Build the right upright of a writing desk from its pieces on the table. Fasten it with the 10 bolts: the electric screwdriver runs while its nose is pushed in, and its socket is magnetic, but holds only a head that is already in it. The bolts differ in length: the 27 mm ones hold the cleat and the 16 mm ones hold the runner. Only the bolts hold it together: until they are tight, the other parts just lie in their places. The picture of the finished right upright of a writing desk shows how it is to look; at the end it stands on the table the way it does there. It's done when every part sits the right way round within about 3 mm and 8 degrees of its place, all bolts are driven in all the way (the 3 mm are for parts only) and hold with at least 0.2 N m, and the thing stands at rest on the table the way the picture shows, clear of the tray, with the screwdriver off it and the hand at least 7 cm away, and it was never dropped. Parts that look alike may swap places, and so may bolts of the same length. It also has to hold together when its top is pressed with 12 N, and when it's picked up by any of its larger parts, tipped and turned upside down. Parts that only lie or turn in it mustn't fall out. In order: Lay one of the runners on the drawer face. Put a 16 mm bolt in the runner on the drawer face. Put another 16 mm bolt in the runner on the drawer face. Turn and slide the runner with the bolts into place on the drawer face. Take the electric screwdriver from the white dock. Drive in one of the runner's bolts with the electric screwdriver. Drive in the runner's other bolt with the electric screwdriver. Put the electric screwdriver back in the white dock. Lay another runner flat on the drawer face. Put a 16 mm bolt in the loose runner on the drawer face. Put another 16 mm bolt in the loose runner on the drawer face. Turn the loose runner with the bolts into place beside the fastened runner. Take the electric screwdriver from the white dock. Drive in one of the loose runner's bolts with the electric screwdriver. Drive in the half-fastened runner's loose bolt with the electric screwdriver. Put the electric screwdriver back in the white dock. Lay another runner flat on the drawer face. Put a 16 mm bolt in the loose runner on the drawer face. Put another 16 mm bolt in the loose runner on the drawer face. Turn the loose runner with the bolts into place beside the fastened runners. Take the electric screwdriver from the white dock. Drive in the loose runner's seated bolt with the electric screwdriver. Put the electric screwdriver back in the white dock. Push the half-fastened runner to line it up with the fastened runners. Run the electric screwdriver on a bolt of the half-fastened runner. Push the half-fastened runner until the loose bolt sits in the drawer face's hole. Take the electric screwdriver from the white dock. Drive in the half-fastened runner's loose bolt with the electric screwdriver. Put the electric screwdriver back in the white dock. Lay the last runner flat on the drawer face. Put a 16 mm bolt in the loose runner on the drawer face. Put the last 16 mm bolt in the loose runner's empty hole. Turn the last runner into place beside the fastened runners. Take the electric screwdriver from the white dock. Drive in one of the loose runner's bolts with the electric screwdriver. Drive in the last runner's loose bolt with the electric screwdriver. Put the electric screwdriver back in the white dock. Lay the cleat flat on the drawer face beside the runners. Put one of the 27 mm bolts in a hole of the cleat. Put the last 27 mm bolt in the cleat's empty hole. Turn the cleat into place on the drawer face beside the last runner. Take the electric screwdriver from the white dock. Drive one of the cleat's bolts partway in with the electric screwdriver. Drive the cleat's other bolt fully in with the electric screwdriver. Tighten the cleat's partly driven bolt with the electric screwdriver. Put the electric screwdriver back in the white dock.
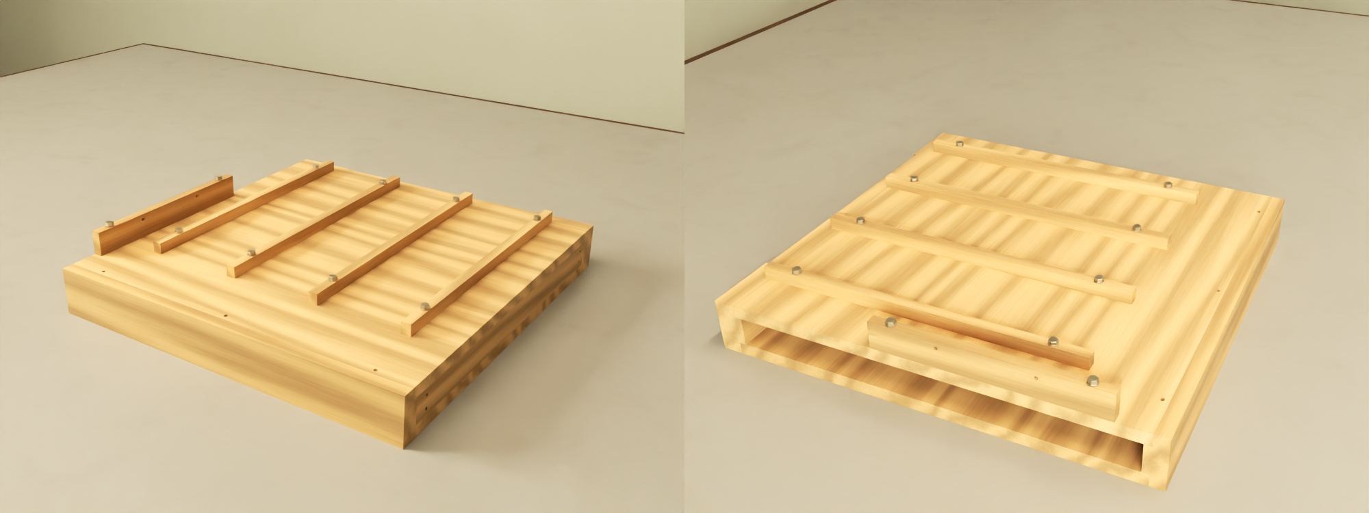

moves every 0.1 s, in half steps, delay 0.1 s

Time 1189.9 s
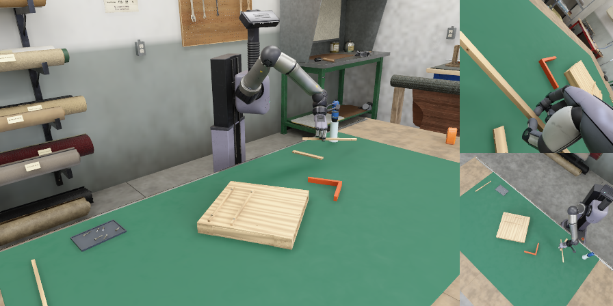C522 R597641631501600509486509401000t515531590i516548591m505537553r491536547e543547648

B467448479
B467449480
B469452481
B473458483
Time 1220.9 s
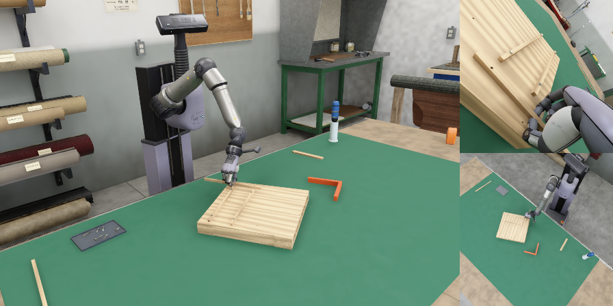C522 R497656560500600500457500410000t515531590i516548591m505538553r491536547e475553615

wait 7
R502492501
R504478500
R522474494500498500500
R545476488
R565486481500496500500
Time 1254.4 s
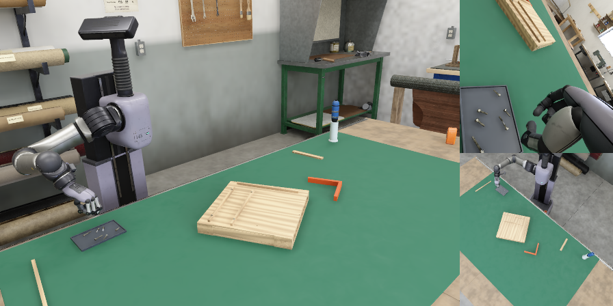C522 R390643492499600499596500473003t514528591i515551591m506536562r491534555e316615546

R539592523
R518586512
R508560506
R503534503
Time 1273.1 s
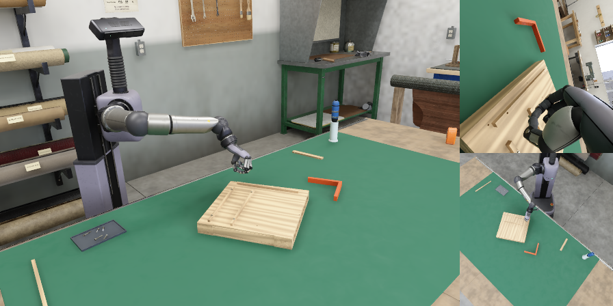C522 R506643555488595472594501465000t515534590i516544591m506537558r491534552e420586546

hold
R500498503
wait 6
Ri500499500
hold
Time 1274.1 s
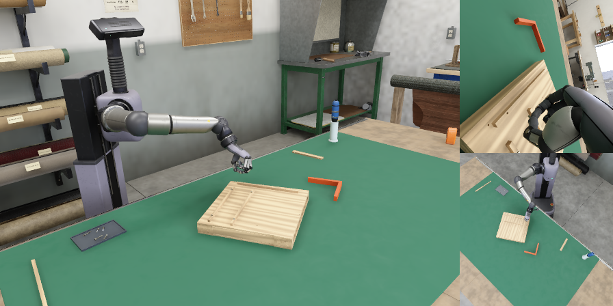C522 R506642555489595471594501465000t515534590i516544591m506537558r491534552e420586546

R500500503
R501510504494500502500t500502499
R501520509490500503500
R503528508482500506500
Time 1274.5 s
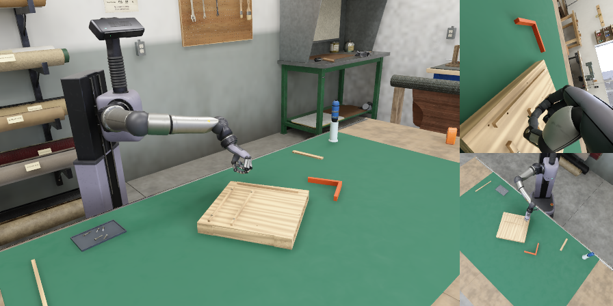C522 R506643555488595471594501465000t515534590i516544591m506537558r491534552e420586547

R503530508479500508500
R502528506478500506500
R501522504480500507500
R498514504
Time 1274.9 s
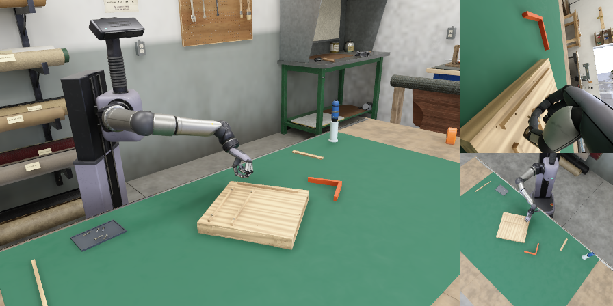C522 R507647555485591462594500465000t515534590i516544592m506537558r491534552e424587550

R500506503492500503500
hold
R498500501
hold
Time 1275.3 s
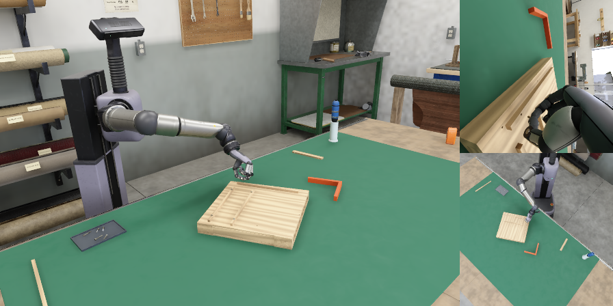C522 R507649555483588457594500465000t515534590i516544592m506537558r491534552e426587551

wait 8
Ri500498499
hold
hold
hold
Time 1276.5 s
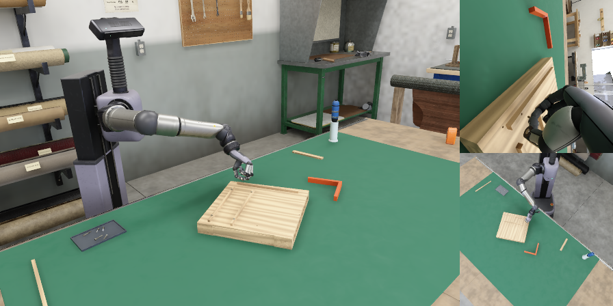C522 R507650555483588456594500465000t515534590i516544592m506537558r491534552e426587551

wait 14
R500498503496500501500
R501498504486500505500
R500498507477498509500
R501500509469498512500
R501500509468498514500
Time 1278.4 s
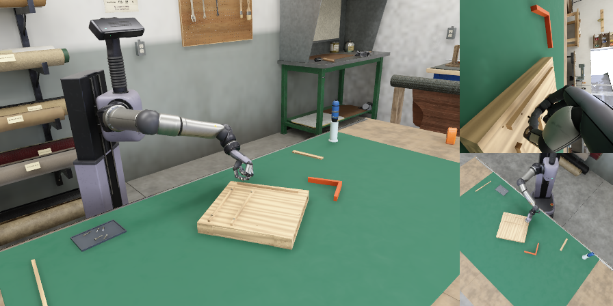C522 R507650555481585452594501465000t515534590i516544592m506537558r491534552e428587553

R500500507465498513500
R500500507465498513500e530508535
R500500507465498513500
R501500509466500515500
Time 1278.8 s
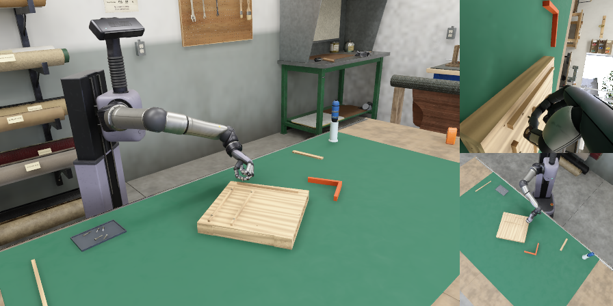C522 R507650556476574437594501466000t515534590i516544592m506537558r491534552e433587559

R501502509465500516500
R500502507463500514500
R500502507463498514500
R500502507465498513500
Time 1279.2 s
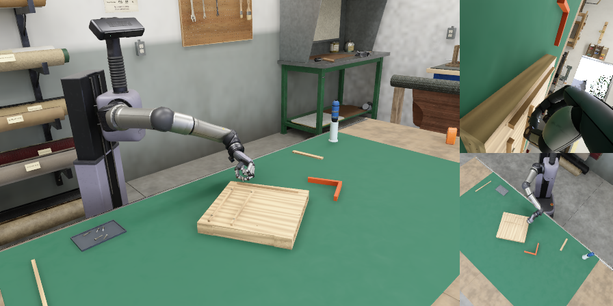C522 R507650556471558424594502466000t515534590i516544591m506537558r491534552e438589565

R500502507467500512500
R500502507474500509500
hold
R500498503492500503500
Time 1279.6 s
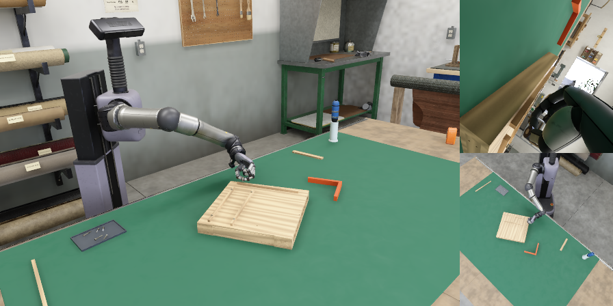C522 R507650557468542415594503466000t515534590i516544591m506537558r491534552e442591571

hold
R500498503
hold
hold
hold
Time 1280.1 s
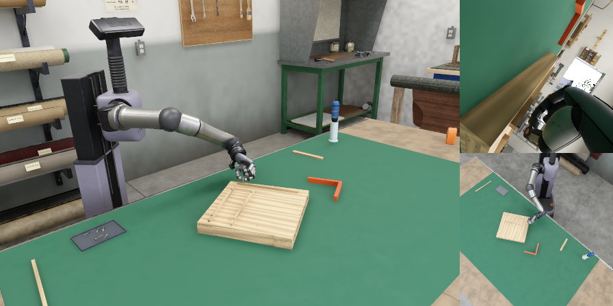C522 R507650557467539414594503466000t515534590i516544591m506537558r491534552e442591573

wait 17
R498498501
R497500500
R496500498
hold
hold
R498498501
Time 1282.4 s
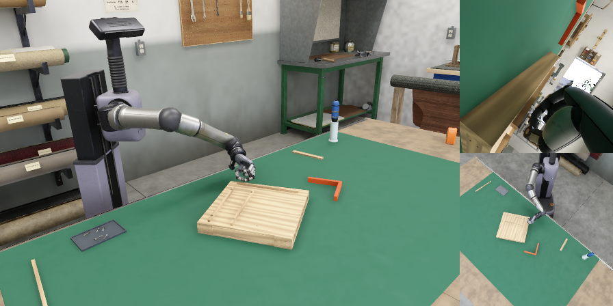C522 R507650556467539414594503466000t515534590i516544591m506537558r491534552e442591573

hold
hold
hold
hold
hold
hold
hold
hold
hold
hold
hold
hold
hold
hold
hold
hold
hold
hold
hold
hold
R501498502
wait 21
R498500501
R498504501e499512496
R498508501
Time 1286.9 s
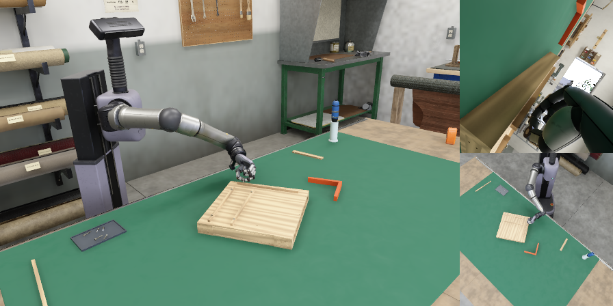C522 R507650556467539414594503466000t515534590i516544591m506537558r491534552e442592573

R498508501
hold
Ri500499499
hold
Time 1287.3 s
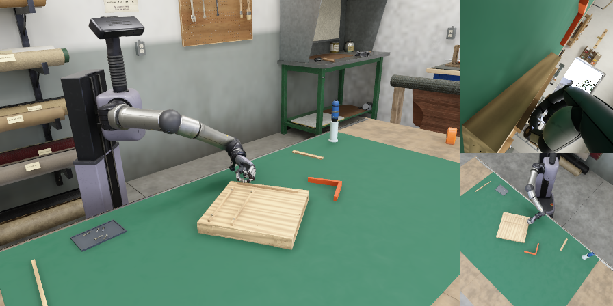C522 R507652556467539414594503466000t515534590i516544591m506537558r491534552e442593572

hold
hold
hold
hold
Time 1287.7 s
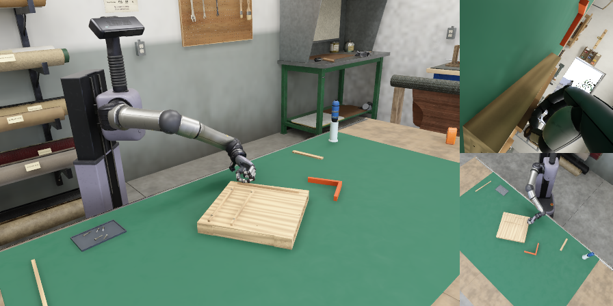C522 R507652556467539414594503466000t515535590i516543591m506537558r491534552e442594572

R498496501
R498492501
R498488501
hold
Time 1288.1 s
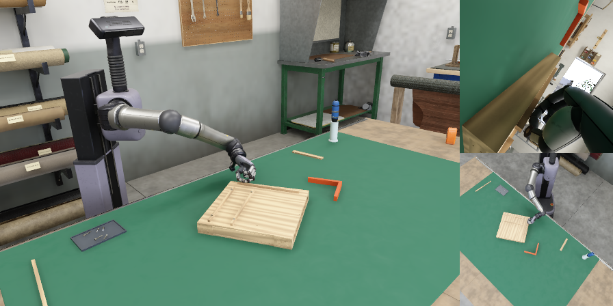C522 R507651556467539414594503466000t515535590i516543591m506537558r491534552e442593572

hold
hold
hold
hold
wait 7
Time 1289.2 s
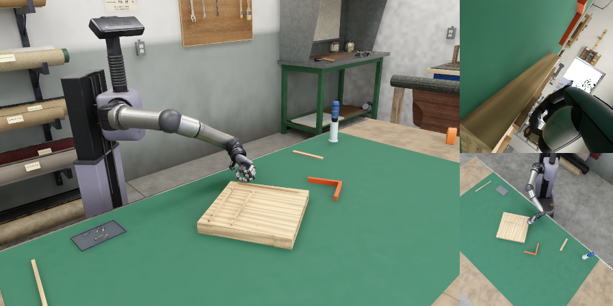C522 R507651556467539414594503466000t515535590i516543591m506537558r491534552e442593572

hold
hold
hold
hold
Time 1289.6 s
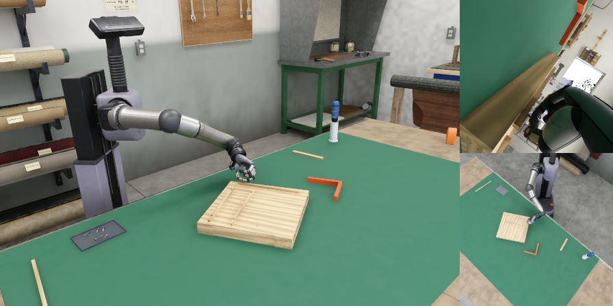C522 R507651556467539414594503466000t515535590i516543591m506537558r491534552e442593572

hold
hold
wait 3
R500494503
R500484503
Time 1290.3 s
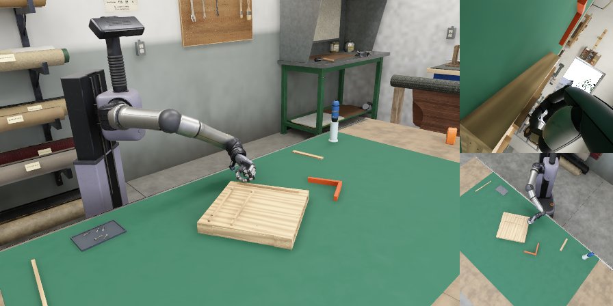C522 R507651556467539414594503466000t515535590i516543591m506537558r491534552e442593572

R500474503
R498470501
R497472502
R497480502
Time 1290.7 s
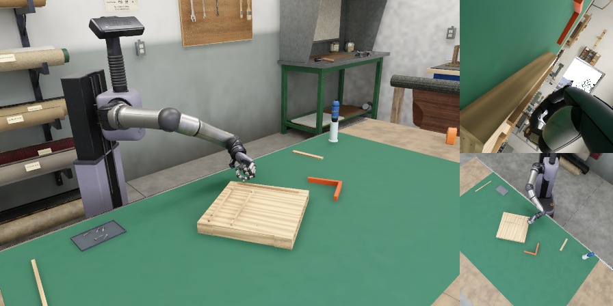C522 R507648556467539414594503466000t515535590i516543591m506537558r491534552e442591572

hold
hold
hold
hold
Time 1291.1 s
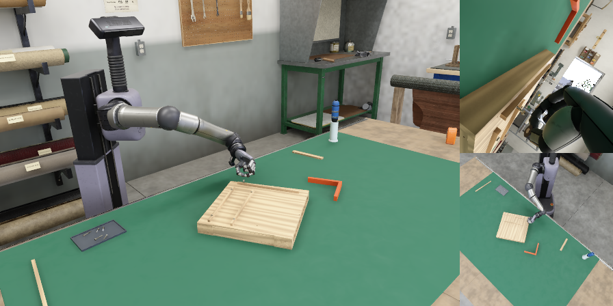C522 R507646556467539414594503466000t515535590i516543591m506537558r491534552e441590571

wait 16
Rt500501500i500501500
Rt500497500i500504500m499500502r500500502
Rt500494501i499507501m499500504r500499503
Rt500493501r500499503
Ri499504501r500500502
hold
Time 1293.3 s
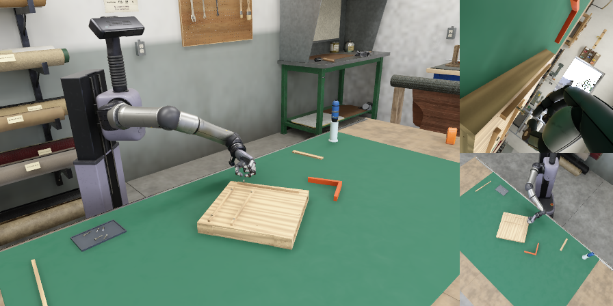C522 R507646556467539414594503466001t515529591i515550592m505537562r492533555e441589571

Rt500499500
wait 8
R501496504502500499500
R504492512509500496500
R505488516520500490500
R501488509535502484500
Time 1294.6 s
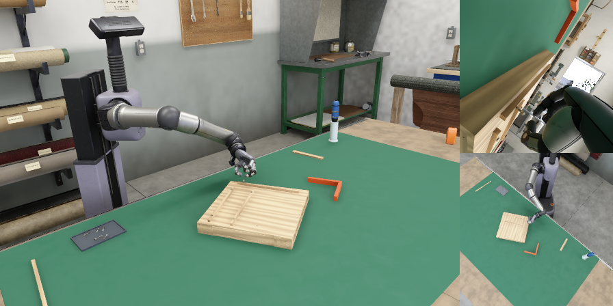C522 R508645557468540414594503466003t515528591i515551592m505537562r491534555e441589571

R498492501546502479500
R494496492551502478500e460490438
R496498491545502480500
R495498494
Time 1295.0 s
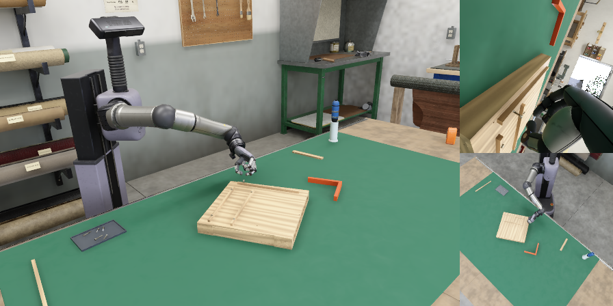C522 R508645558472560425594501465003t515528591i515551592m505537562r491534555e438587565

hold
hold
R498498501502500499500
hold
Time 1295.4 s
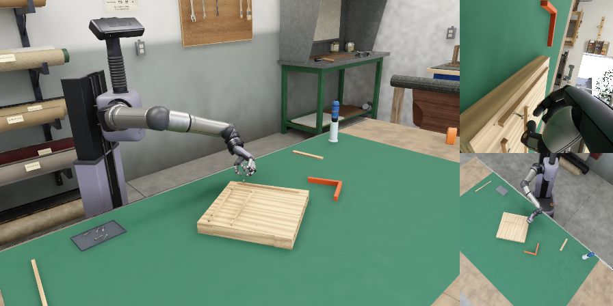C522 R508646557475570434594500465003t515528591i515551592m505537562r491534555e434586561

hold
hold
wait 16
R498496501502500499500t500501500i500499500
R498496497515494497500
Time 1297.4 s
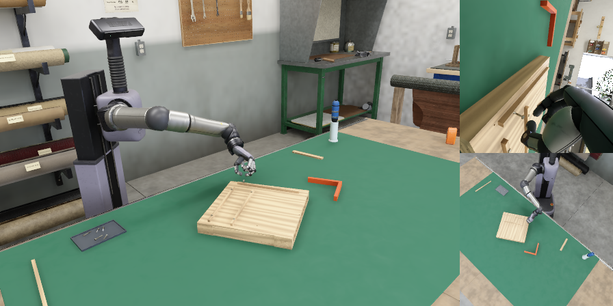C522 R508646557475571434594500465003t515528591i515551592m505537562r491534555e434586560

R497498492530488493500
R495500486546482491500t500503499i500497499
R494500485555478490500t500505498i501496498m500500497r500500497
R495500484559476489500t500506497i501494497
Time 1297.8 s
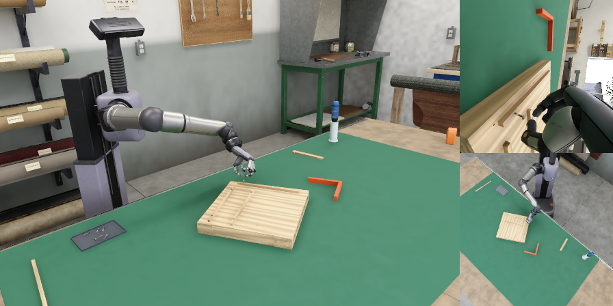C522 R508646556481581445596503471000t515530590i515549591m505537562r491534555e430586555

R497500485561474488500i501497498
R497500482559474486500t501504499i501497499m500500497r500500498
R497504482561476485500t500501500i500499500r500500498
R497510482558478488500t500502500i500497500m500500497r500500498
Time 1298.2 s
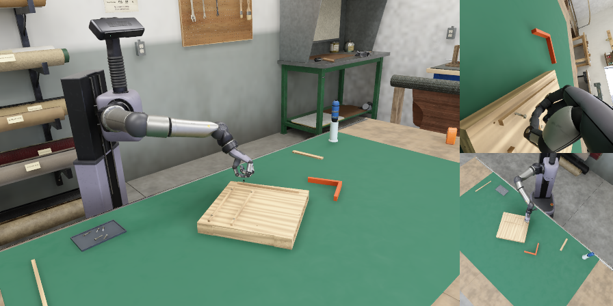C522 R507647554492596472599504486000t515535588i516545589m505537558r492534552e419587546

R498514484553480488500t500503499i500497499m500500497r500500498
R499518488537486490500t501504499i501496499r500500498
R500518493m500500498r500501498
R499516498t501504498i501496498m500501498r500501498
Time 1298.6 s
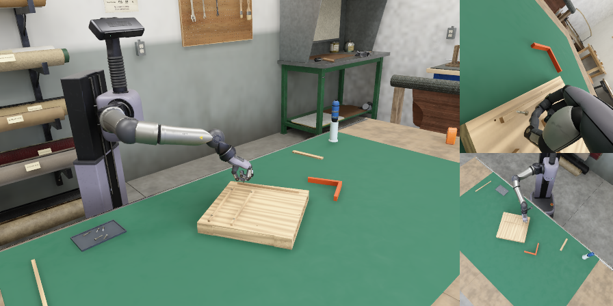C522 R508650553499600498600501497000t515535589i516544590m505537555r492534549e413590541

Rt500505498i500496498
Rr500501499
Rr500501499
Ri501495498r500501499
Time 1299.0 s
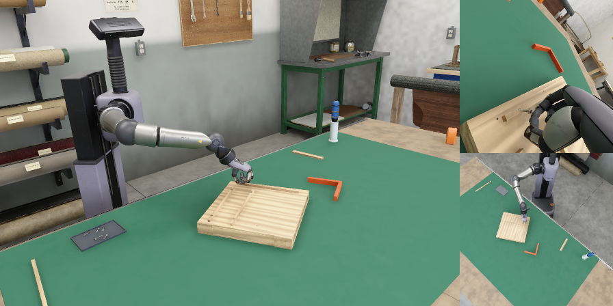C522 R508652552500600500600500497000t514535590i516544591m505538553r491536547e412592541

hold
Ri501495497
R500498503t501506497i501495497
R499496506
R499496508
R500496510
R501498512
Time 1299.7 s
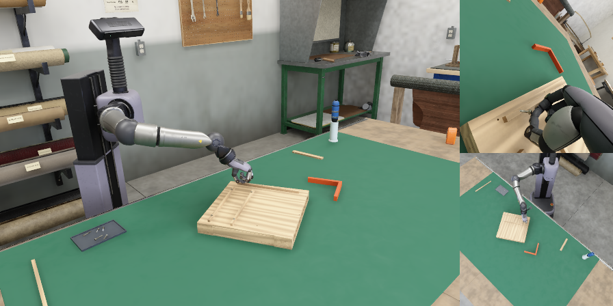C522 R508652553500600500600500497000t514535590i516544591m505538553r491536547e412592541

R501498512
R500498510
R500498510
R499500508
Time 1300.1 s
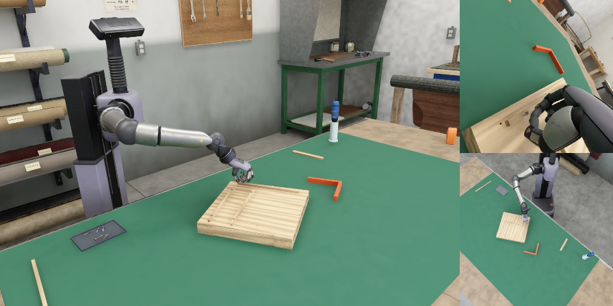C522 R508651554500600500600500497000t514535590i516544591m505538553r491536547e412591541

Re499508498
hold
hold
hold
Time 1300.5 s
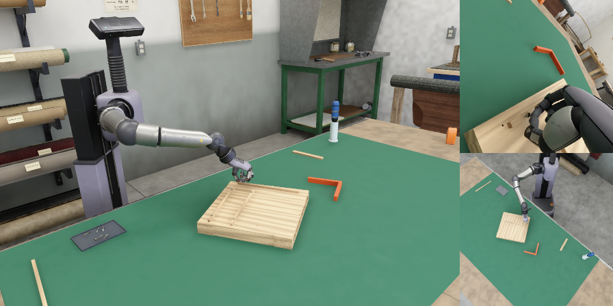C522 R508652555500600500600500497000t514535590i516544591m505538553r491536547e412592541

hold
hold
R498492501t501508495i501492495
R499478496496502501500t502513492i502488492r500500501
